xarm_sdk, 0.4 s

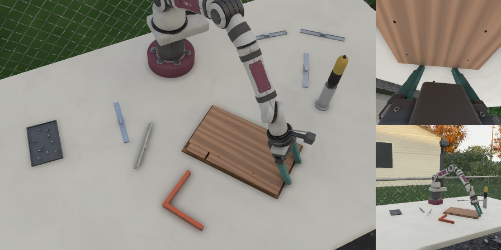R 573 147 18, 37 25 -90, -57 82 -1, 70. Camera 942 -367 1071, -51 23 -83, 42 91 0
arm.set_servo_cartesian([573.4, 147.1, 17.9, -179.6, 26.5, -144.8])
arm.set_gripper_position(744)

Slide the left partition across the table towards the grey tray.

arm.set_servo_cartesian([542.5, 126.5, 14.6, -180.0, 25.0, -144.8])
